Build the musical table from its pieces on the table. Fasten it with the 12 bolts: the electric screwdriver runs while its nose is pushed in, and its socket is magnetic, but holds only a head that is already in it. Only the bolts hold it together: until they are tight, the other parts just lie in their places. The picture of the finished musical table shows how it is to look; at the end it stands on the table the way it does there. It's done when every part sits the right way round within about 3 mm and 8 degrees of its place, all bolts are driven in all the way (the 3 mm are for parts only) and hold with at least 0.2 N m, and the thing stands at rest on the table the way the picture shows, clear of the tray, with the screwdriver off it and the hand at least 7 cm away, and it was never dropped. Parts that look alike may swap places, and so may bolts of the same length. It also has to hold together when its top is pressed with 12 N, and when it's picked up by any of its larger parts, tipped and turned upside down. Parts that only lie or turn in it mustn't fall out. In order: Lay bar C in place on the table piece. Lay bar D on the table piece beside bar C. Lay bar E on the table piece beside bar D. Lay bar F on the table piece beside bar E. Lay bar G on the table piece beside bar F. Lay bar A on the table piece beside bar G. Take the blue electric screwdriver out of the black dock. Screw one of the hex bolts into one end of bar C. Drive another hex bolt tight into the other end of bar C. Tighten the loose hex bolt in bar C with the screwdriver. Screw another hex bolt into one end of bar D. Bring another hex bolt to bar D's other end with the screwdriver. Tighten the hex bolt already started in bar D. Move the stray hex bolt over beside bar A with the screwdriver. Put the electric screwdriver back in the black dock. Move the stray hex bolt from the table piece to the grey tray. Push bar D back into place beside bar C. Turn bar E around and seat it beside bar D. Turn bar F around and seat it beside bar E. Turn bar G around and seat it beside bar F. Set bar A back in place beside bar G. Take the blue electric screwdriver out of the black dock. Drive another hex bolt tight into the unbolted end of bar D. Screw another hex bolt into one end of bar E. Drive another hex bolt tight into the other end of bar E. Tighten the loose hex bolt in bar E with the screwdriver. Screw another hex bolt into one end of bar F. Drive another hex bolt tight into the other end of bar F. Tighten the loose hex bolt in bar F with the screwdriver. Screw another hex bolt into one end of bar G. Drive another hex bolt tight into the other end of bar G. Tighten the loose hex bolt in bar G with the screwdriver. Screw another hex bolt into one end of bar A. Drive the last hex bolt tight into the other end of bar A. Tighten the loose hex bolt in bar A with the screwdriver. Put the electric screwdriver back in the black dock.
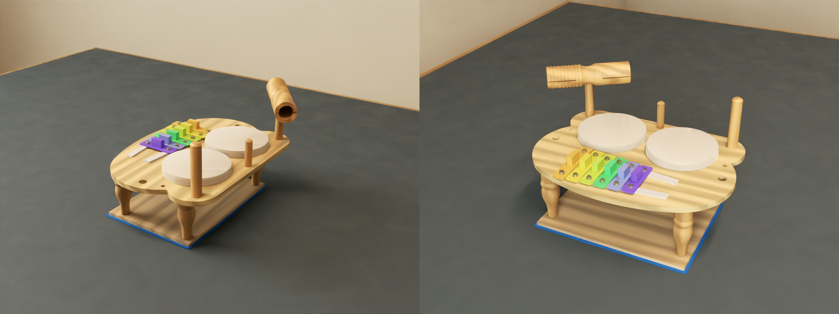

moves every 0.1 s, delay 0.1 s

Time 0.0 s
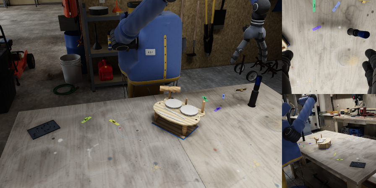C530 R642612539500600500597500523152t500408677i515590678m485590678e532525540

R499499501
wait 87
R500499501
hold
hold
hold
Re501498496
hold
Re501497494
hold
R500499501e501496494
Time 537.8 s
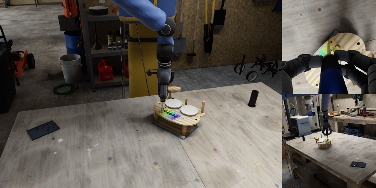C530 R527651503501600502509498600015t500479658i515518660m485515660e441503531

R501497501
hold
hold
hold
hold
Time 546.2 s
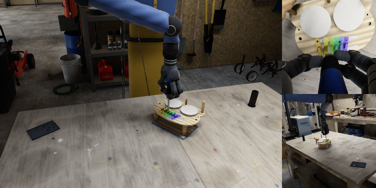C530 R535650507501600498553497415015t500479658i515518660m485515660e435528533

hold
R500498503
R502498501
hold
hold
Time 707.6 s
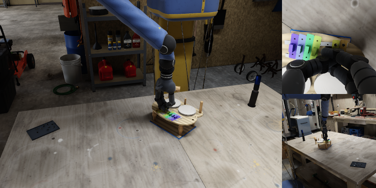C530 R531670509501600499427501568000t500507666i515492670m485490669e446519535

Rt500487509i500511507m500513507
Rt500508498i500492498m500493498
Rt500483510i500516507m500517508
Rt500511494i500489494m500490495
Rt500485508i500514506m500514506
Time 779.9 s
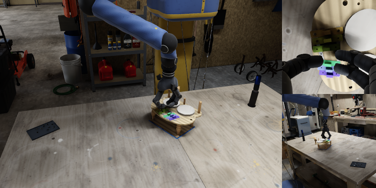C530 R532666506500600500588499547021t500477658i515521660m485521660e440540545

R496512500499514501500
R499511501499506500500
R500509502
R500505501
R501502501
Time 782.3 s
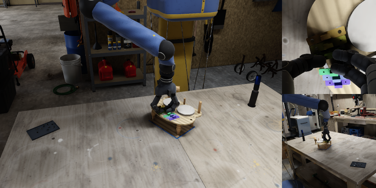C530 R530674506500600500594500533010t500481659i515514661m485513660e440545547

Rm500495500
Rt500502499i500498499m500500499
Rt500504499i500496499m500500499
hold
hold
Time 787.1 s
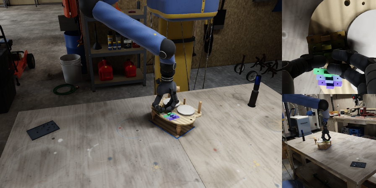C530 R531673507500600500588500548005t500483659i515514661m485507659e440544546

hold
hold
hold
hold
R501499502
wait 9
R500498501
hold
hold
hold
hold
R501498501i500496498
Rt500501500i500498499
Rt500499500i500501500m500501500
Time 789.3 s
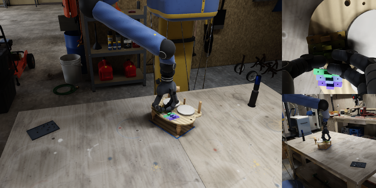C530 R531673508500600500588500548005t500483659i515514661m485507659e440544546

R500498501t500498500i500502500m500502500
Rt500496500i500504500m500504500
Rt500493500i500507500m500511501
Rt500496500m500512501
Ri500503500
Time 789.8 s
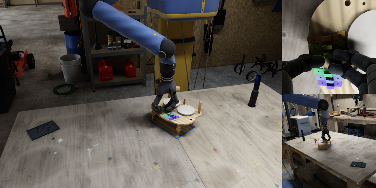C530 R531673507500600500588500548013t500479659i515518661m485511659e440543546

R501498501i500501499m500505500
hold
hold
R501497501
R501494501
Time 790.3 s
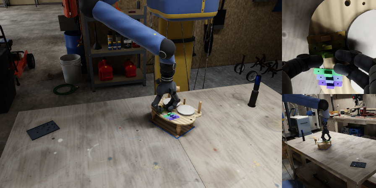C530 R531673507500600500588500548021t500477659i515521660m485520660e440543546

R501491501
R501489500
R502486497
R503485494
R503490495
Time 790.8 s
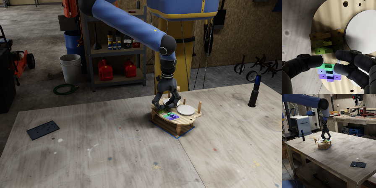C530 R532668506500600500587500548021t500477659i515521660m485520660e440541546

hold
R501498501
hold
hold
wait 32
R501499501499496500500
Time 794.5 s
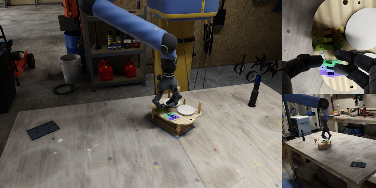C530 R532666505500600500588500548021t500477659i515521660m485520660e440541545

R501498501499491500500m500501500
R502498501500486500500e502495497
R502498500500481500500
R502498500500477500500
R502498501500475500500t500499500i500501500m500501500
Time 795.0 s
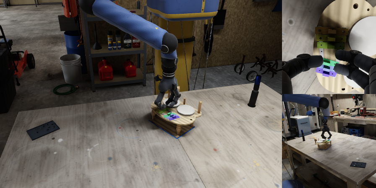C530 R532666505500600500573500569022t500477659i515521660m485521660e441539544

R502498501500475500500
R502498501500475500500
R502498500500474500500
R501498500499474500500
R501498500499475500500e501494497
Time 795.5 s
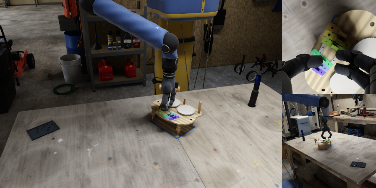C530 R533666504501600500531500595023t500476659i515522660m485522660e441537543

R501498501500475500500
R501498500500475500500
R501498500500475500500
R502498501500474500500
R502498502500475500500
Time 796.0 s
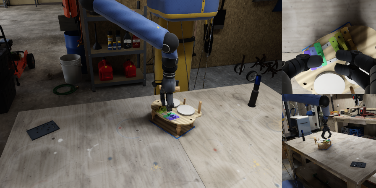C530 R533666504501600500483500599023t500476659i515522660m485522660e442535541

R502498501500475500500
R502498500500475500500e502494496
R502498500499474500500
R502498500499475500500
R501498501500475500500
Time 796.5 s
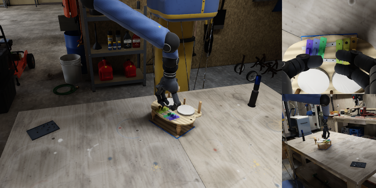C530 R534665503501600500435501576023t500476659i515522660m485522660e443532539

R501499500500475500500
R501498500500475500500
R501497500500474500500
R502497500500474500500e503493496
R502498501500475500500
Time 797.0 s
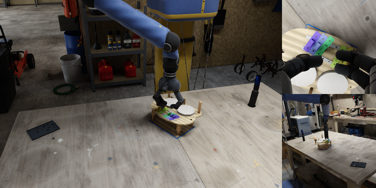C530 R535665503501600500407501536023t500476659i515522660m485522660e445529538

R502498500500475500500
R502498500500475500500
R502498500500477500500
R502498500500480500500
R502498500499485500500
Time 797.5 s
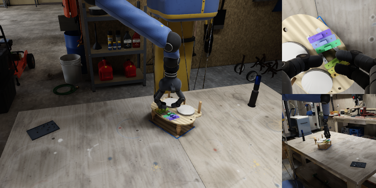C530 R535665502501600501400501496023t500476659i515522660m485522660e446527536

R502497500499489500500
R501497500500493500500
R501498501
hold
hold
hold
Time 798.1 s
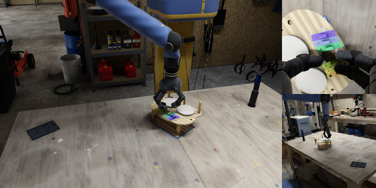C530 R535665502501600500402501481023t500476659i515522660m485522660e447526536

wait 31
R501503500500502500500
R502511498500505500500e506505498
R502515498500505500500
R501514499499503501500
R499512501
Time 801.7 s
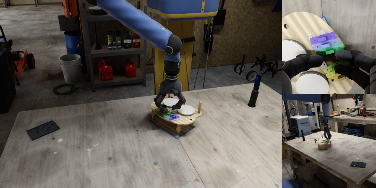C530 R536670501500600501401500487023t500476659i515522660m485522660e449529535

R499508501
R499504501
R500501502
hold
hold
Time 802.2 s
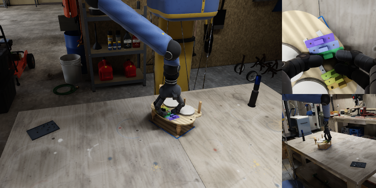C530 R535674501500600500401500487023t500476659i515522660m485522660e450530535

hold
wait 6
R501500501
R502501500t500505500i500496500m500496500
Rt500506500i500495500m500495500
Ri500495500m500495500
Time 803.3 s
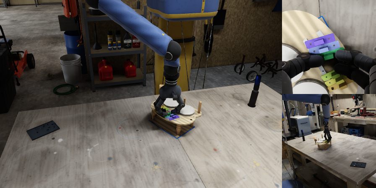C530 R536674501500600500401500487019t500479659i515520660m485521660e450531535

Rt500504500i500495500m500495500
Ri500495500m500495500
Rt500503500i500495500m500495500
Rt500499499i500500499m500495500
Ri500500499m500495500
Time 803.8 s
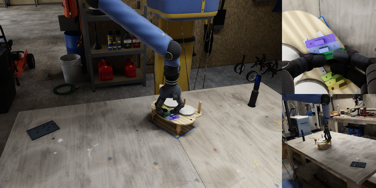C530 R536674501500600500401500487009t500483660i515516661m485513660e450531535

Rm500495500
Rt500501500i500498500m500500499
Rt500504499i500497499m500500499
Ri500497499m500500499
hold
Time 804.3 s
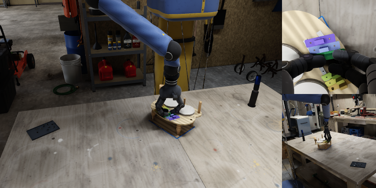C530 R536674501500600500401500487007t500483658i515516661m485509659e450531535

hold
Ri500496499
hold
hold
Rt500503499m500499500
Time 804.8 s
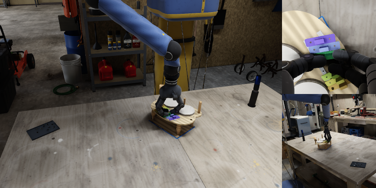C530 R536674501500600500401500487007t500484658i515516661m485509659e450531535

Ri500496498
hold
hold
hold
hold
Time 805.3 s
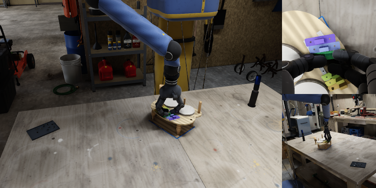C530 R536674501500600500401500487005t500484658i515516660m485508659e450531535

R501497501
R501495501
R501493501
R500490502
R500488502
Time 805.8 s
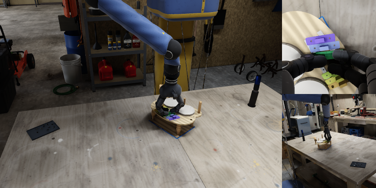C530 R536672501500600500401500487005t500484658i515516660m485508659e450530535

R501492501
hold
hold
hold
hold
hold
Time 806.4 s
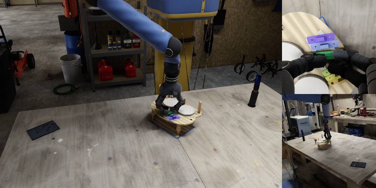C530 R536670501500600500401500487005t500484658i515516660m485508659e449529535

R501495501500501500500
R500489501500503500500
R500488502500508500500
R500492502500515500500
R500497502500521500500
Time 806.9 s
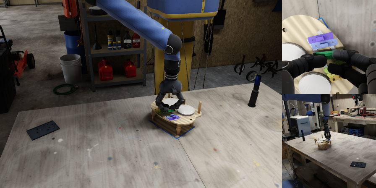C530 R535667501500600500400500500005t500484658i515516660m485508659e447528536

R500498501500524500500
R500498501500525500500
R500498502500525500500e498504502
R501499502500525500500
R501498502500526500500
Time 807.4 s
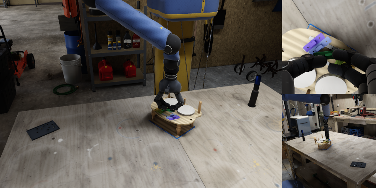C530 R535667501500600500409500541005t500484658i515516660m485508659e446530537

R501498502500526500500
R501498502500525500500
R501498502500525500500
R500498502500526501500e499503502
R500498502500526501500
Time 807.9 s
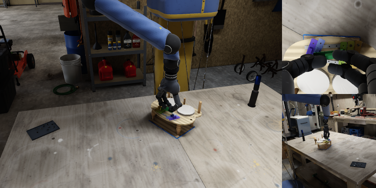C530 R535666502501600500440500580005t500484658i515516660m485508659e445533539

R501498501500525500500
R501499501500525500500
R500498501500526500500
R500498501499525500500
R500499502499525501500
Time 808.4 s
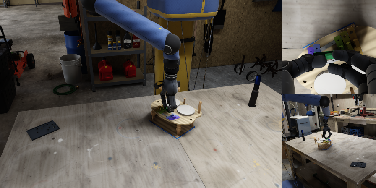C530 R535666502501600500485500599005t500484658i515516660m485508659e444535540

R500499502500526500500e500503501
R501499502500526500500
R500498502500526500500
R500498502500525500500
R500498501500525500500
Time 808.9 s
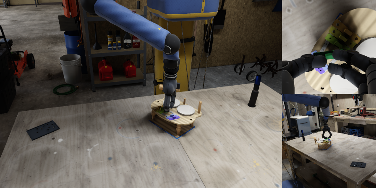C530 R534666502500600500533500594005t500484658i515516660m485508659e443537541

R501499502500526500500
R501499502500526500500
R501498501500525500500
R500499501500525500500e500503501
R500499502500525500500
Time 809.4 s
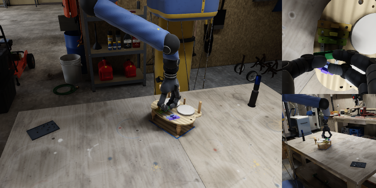C530 R534666502500600500577500563005t500484658i515516660m485508659e443541543

R501498502500524500500
R501499502500521500500
R500501503500515501500
R498503505500509501500
R498503505500504500500
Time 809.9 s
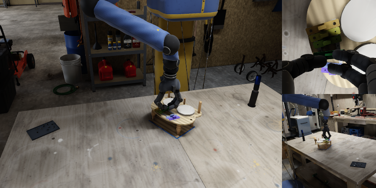C530 R534667503500600500594500534005t500484658i515516660m485508659e442543544

R499501504
hold
hold
hold
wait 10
R501501500500495500500
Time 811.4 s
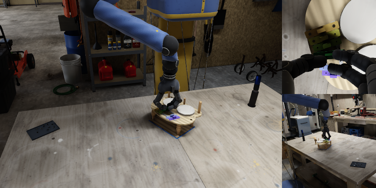C530 R533668504500600500594500533005t500484658i515516660m485508659e442543545

R501503500500491500500
R502504500500490500500
R502504500499491500500
R503503501499492500500
R503503501500494500500
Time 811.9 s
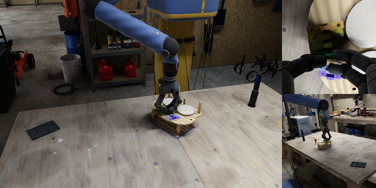C530 R534671503500600500588500547005t500484658i515516660m485508659e443544544

R502503501500496500500
R501503502
R501502502
R501501501
R500500501
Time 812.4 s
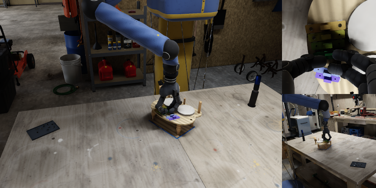C530 R535673504500600500586500552005t500484658i515516660m485508659e444545544

R500500501
Re501498498
R500499500
hold
hold
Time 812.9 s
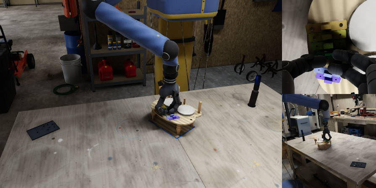C530 R534674503500600500586500552005t500484658i515516660m485508659e444544544

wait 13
R501498502
R500498503500499500500
hold
R499498502500499500500i500496498
R500498502
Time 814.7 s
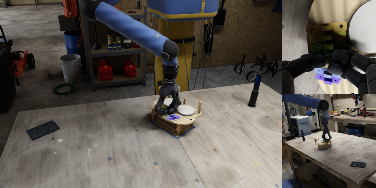C530 R534673504500600500585500553005t500484658i515516660m485508659e443544544

R500498502t500501499i500498499
Rt500500499i500500501
Rt500498500i500502500m500502500
Rt500497500i500503500m500503500
Rt500496500i500504499m500506500
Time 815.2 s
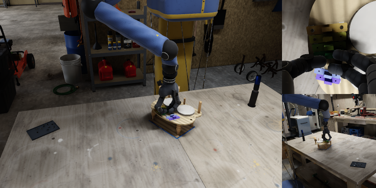C530 R534673504500600500585500553007t500483658i515517661m485509659e443544544

Rt500495501i500504500m500511501
hold
Rt500498500i500501500
hold
hold
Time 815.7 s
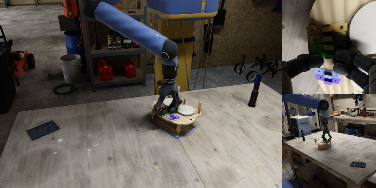C530 R534673504500600500585500553020t500478658i515521660m485520660e443544544

R501497501
R502495501
R501492501
R501489502
R502486500
R504484496
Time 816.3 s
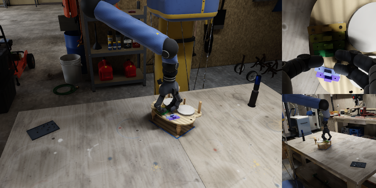C530 R534670504501600500585500553020t500478658i515521660m485520660e442542544

R504487495
hold
R501498501
hold
hold
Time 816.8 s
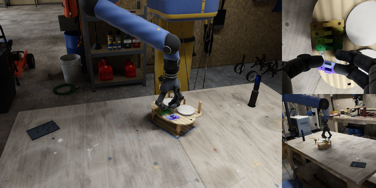C530 R535666502500600500585500553020t500478658i515521660m485520660e443541543

hold
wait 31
R501498501500497500500
R502498501500492500500
R502498500500487500500t500499500i500501500m500501500
R502498500500481500500
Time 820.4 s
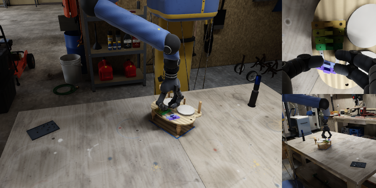C530 R535666502501600500580499560020t500478658i515521660m485520660e443541543

R502498500499478500500
R502498500499476500500e503494496
R502498500500474500500m500501500
R502498500500474500500
R501499501500474501500
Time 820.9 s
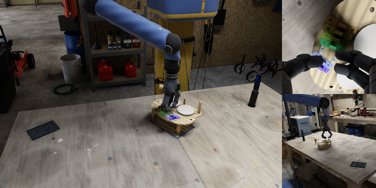C530 R536666502501600500546500589022t500477658i515521660m485522660e444538541

R502498500499474500500
R503497500500474500500
R502498500500474500500
R502498500500474500500
R501498501500474500500e502493497
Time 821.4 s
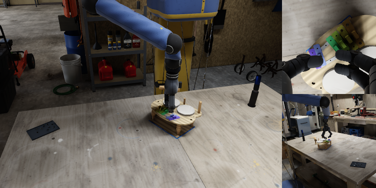C530 R536666501500600500492500600022t500477658i515521660m485522660e445536539

R502498501500474500500
R502498500499474500500
R502499501499473500500
R501498501500474500500
R502498500500474500500
